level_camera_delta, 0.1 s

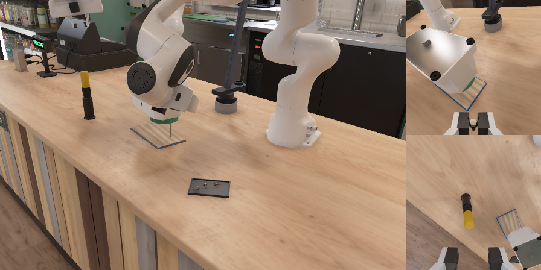R -490 183 1451, 14 99 -5, 98 -13 17, 30. L -93 332 984, 13 46 88, 94 23 -26, 8. Camera 547, 1 42 91, 100 -2 0

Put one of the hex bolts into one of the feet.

R487496531505500513500 L471482528519492479492
